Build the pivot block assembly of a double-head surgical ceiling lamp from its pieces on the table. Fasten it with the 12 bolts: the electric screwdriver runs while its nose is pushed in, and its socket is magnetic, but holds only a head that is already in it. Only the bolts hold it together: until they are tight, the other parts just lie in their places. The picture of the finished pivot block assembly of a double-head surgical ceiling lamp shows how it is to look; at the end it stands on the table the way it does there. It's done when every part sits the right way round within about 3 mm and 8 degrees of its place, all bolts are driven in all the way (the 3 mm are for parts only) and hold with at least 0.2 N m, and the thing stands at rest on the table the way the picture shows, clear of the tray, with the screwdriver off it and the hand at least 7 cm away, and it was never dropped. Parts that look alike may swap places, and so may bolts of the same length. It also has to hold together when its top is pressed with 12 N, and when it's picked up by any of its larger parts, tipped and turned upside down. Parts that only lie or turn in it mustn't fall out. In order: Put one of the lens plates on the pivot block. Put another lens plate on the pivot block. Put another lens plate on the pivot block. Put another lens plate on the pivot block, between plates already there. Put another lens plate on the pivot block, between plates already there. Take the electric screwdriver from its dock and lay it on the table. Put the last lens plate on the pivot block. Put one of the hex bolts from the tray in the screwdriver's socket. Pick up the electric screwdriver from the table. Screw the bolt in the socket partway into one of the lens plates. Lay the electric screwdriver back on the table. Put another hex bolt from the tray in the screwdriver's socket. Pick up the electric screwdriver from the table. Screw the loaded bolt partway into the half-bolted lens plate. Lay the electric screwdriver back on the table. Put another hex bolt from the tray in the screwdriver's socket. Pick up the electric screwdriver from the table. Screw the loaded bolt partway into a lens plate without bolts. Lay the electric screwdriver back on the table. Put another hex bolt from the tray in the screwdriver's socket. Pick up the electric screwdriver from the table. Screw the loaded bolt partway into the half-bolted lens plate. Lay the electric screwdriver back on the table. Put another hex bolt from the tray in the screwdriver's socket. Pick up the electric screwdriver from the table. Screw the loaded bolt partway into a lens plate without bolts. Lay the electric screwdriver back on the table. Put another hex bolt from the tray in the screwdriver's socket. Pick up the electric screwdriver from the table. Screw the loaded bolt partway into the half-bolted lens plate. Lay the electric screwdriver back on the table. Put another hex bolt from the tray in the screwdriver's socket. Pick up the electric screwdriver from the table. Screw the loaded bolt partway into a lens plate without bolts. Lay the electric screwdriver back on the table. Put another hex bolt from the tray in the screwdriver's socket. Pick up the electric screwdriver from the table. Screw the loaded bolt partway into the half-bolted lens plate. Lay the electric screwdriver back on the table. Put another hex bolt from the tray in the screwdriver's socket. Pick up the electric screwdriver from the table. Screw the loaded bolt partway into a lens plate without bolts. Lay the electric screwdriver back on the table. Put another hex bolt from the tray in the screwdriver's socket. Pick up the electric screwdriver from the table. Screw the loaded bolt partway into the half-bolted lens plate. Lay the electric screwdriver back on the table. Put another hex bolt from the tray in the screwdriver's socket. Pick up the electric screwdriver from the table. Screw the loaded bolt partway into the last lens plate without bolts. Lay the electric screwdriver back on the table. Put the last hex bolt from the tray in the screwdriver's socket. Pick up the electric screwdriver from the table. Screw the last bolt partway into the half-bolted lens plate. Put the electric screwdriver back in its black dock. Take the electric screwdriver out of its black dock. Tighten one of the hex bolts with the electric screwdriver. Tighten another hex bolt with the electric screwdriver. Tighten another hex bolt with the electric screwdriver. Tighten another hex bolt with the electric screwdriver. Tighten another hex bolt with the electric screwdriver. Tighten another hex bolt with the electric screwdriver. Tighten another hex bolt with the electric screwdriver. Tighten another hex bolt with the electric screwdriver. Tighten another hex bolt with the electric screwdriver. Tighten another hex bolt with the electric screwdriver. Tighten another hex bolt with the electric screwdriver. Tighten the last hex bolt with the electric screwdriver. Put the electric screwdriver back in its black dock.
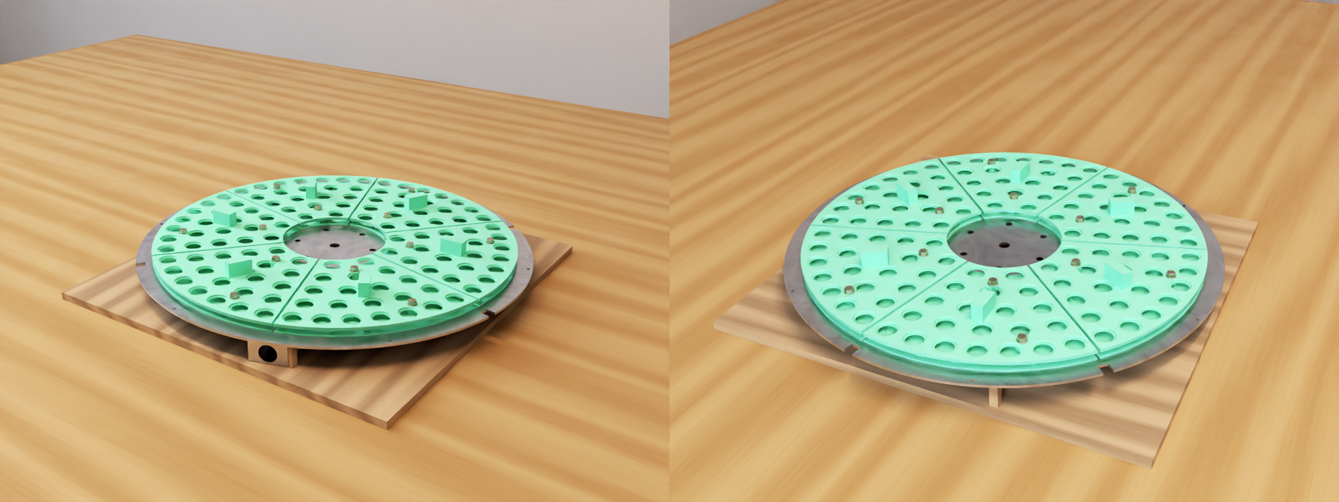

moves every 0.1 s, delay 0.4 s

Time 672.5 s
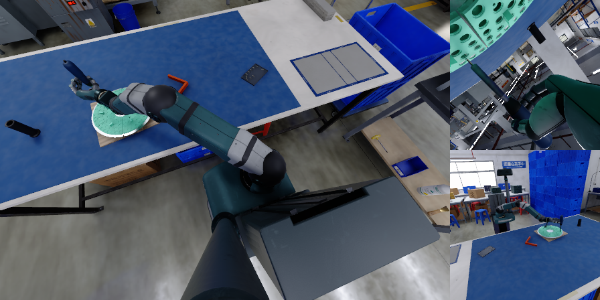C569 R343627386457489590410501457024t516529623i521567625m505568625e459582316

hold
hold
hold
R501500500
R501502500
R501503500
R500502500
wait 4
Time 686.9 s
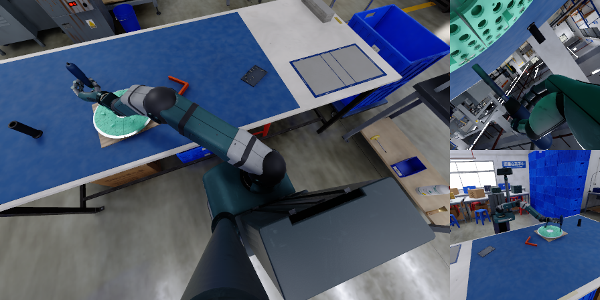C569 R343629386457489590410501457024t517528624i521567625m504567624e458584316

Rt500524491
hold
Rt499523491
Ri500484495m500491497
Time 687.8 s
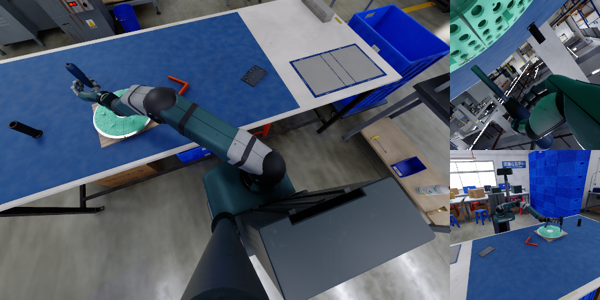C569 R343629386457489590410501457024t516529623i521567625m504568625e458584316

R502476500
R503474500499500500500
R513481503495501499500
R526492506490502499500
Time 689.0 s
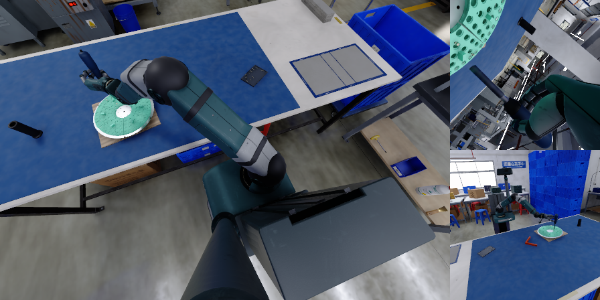C569 R362622390463514592407492464024t516528623i521567625m504568625e469563315

R540503506482508500500
R539504506481509500500
R538505505481510500500
R538504505481510501500
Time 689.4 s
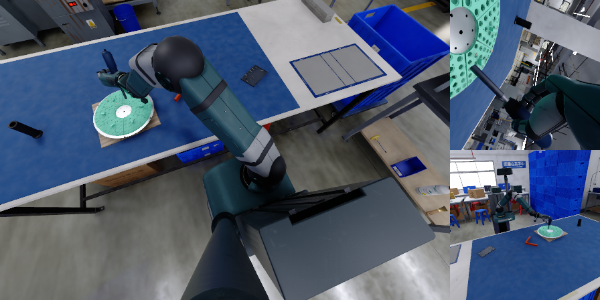C569 R379624392472537589404484476024t516528623i522567625m504568625e478553314

R538504504481511501500
R539504502482512501500
R539505501482512501500
R538506501482513501500
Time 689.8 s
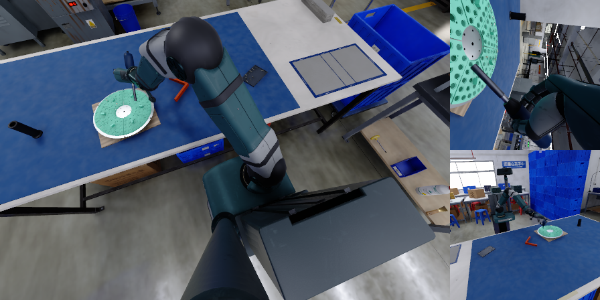C569 R396627393482559579402480493024t516528623i522567625m504568625e487545313

R538505501482514501500
R538505500482514501500
R539504499483515501500
R539505499484515502500
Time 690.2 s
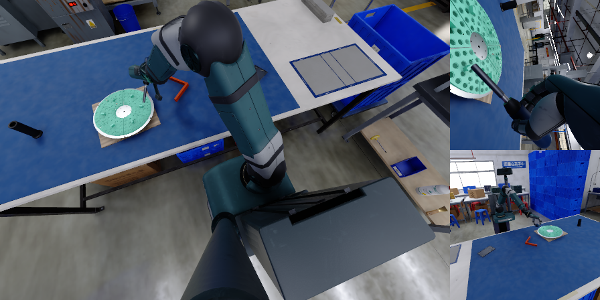C569 R412630393493578562404478516024t516528623i522567625m504568625e494540311

R539506497485515502500
R540507496486515501500
R541508494487515501500
R542508492488514501500
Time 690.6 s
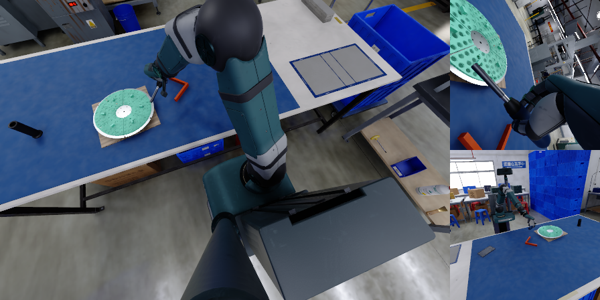C569 R428633391502591541410483541024t516528623i522567625m504568625e501536309

R543507491490514501500
R543508490492513501500t502524491
R539511490493511501500
R534516491494510500500
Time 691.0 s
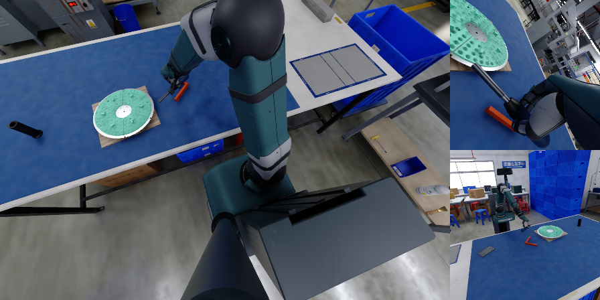C569 R444637388506598521422491562024t515529623i522567625m504568625e507533307

R524521494496507500500
R514524498498504500500
R506522500
R503517500m501490496
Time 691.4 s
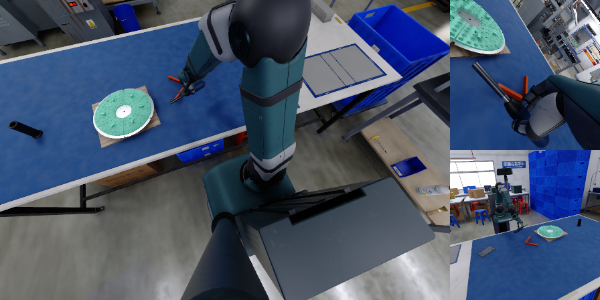C569 R460642382507599509435498576024t515529623i522567625m504568625e513530304

R501510500t503524492
hold
hold
Rm500491496
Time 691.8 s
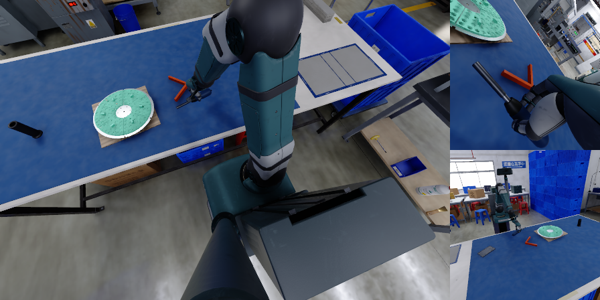C569 R465651381507600505439500579024t515529623i522567625m504568625e512531307

hold
Rt502523491
hold
hold
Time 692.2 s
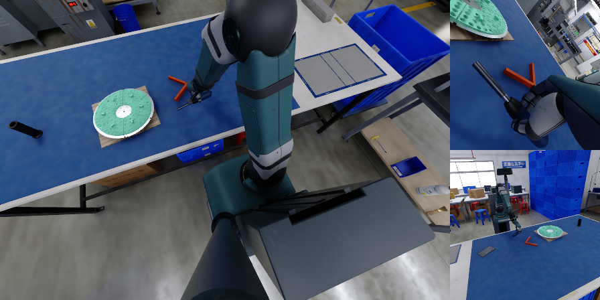C569 R465653381507600505439500579024t516528624i522567625m504568625e511532309

Rt502525491i498484495
hold
hold
Ri500483495m501491497
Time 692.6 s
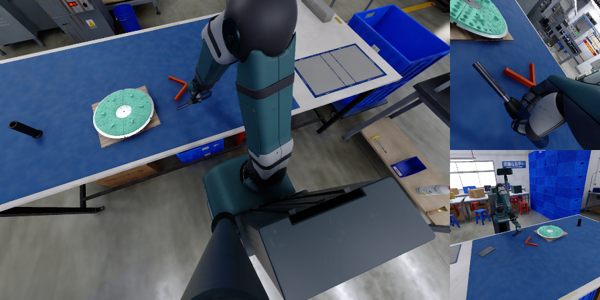C569 R465653381507600505439500579024t516528623i522567625m504568625e511532309

R501503500499501500500
R501507500499502501500
R501509500499503501500
R501508500
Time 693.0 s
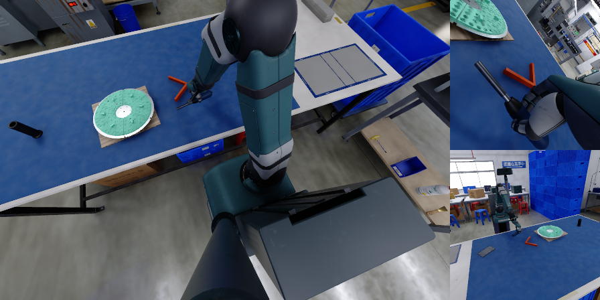C569 R465653381507600505439500579024t516528623i520567625m504567625e511532309

R501507500500501501500
R500506500
R500505501
R500505500
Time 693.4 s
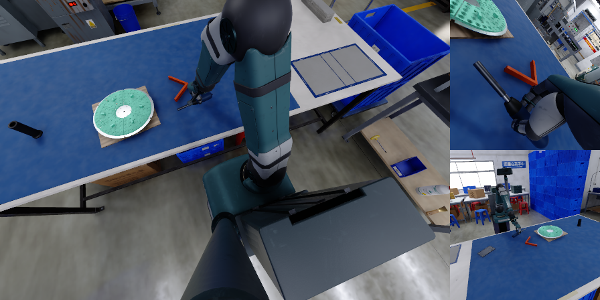C569 R465656381506600504441501581024t516528623i521567625m505568625e510533311

R501505500
R501505500
R501505500t502524491
R500505500
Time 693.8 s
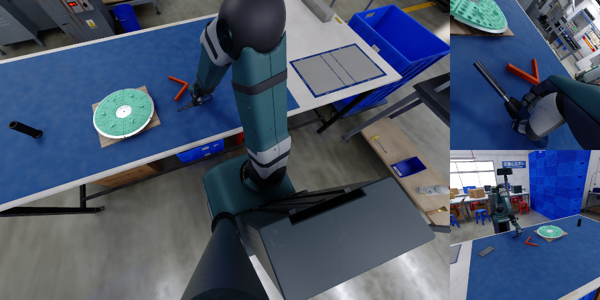C569 R465659381505600504441500581024t516528623i521567625m505568625e509535313

R500505500
R501505500
R501505500
R501504500
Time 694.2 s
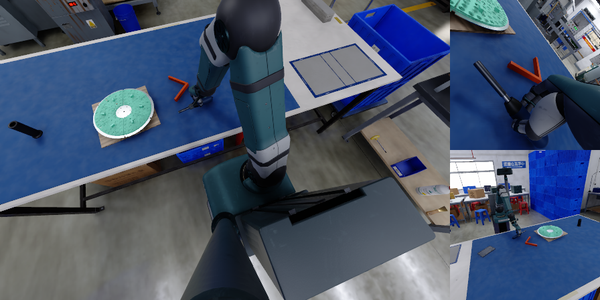C569 R465662381505600504441500581024t516528623i521567625m505568625e508536315

R500503500
hold
Rt502525491
hold
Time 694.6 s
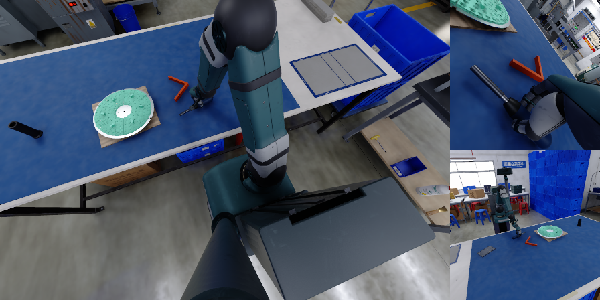C569 R465664381505600504441500581024t516528623i521567625m505568625e507537317

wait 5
R500502500t501515496i499490497m500495498
Rt500503500i500498500m500499500
Rt500498500i500502500m500502500
Rt500497499i500504500m500504500
Rt499492500i500508500m500508501
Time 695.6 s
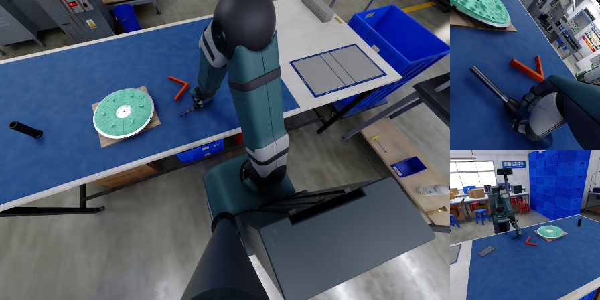C569 R465664381505600504441500581024t516528623i521567625m505567624e507537317

Rt499491500i500507500m500508501
Rt499494501i500504500m500504501
hold
Rt500493501i500507500m500506500
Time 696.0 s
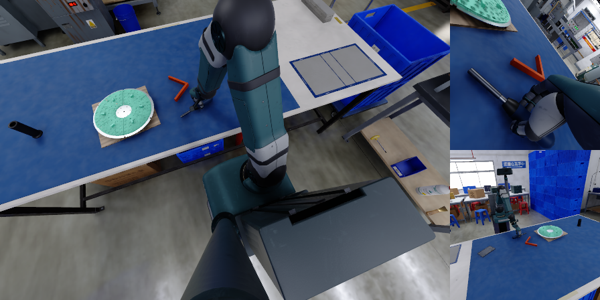C569 R465665381506600504441500581030t516525623i521570625m505570624e507538317

hold
hold
hold
hold
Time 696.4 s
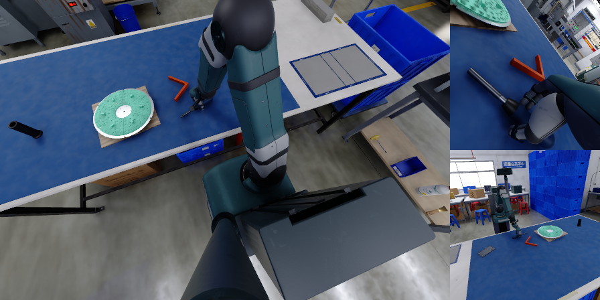C569 R465665381505600504441500581043t515518624i521575625m505576625e507538317

hold
R500499500t500498500i500502500m500503500
R500496500
R500492500
R500486500
R500480500
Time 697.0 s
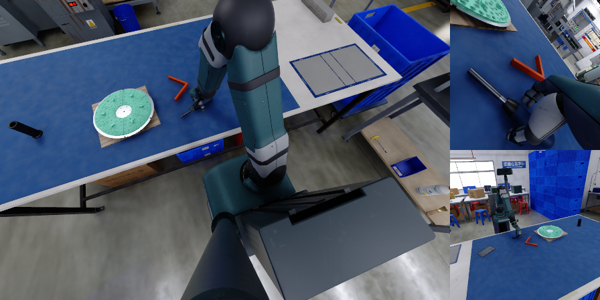C569 R465665381505600504441500581056t515512625i521582625m505582625e507538317

R500477500
R500479500
R500488500
hold
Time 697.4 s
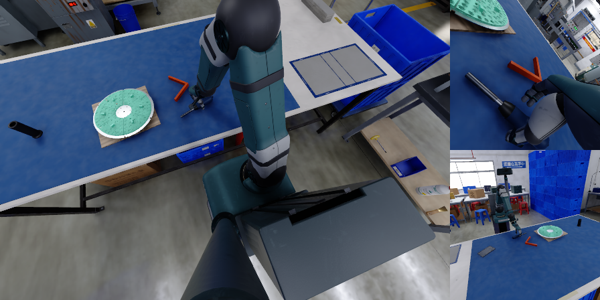C569 R465661381505600504441500581059t515510625i521584625m504585625e508536315

R500500501
hold
hold
hold
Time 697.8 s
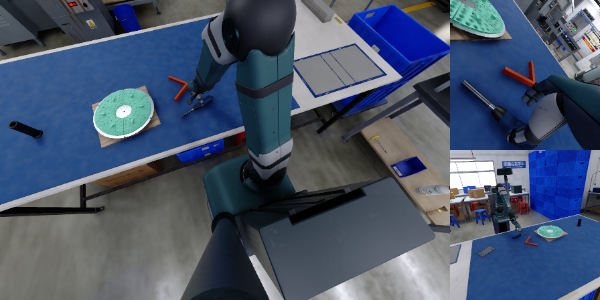C569 R465654381505600504441500581059t515510625i521584625m504585625e511533310

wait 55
Rt500497500i499504501m500493498
Rt500490500i498511501m500475487
Rt500483499i496514500m501463469
Rt500481498i495513498m502468455
Ri496511497m502483463
hold
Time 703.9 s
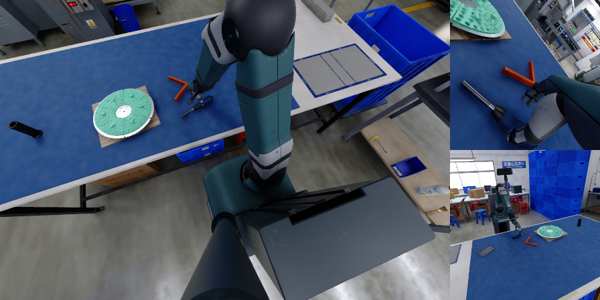C569 R465654381505600504441500581060t515509625i521585626m504584625e511533310

Rm500499493
Ri500502500
hold
Rm500500499
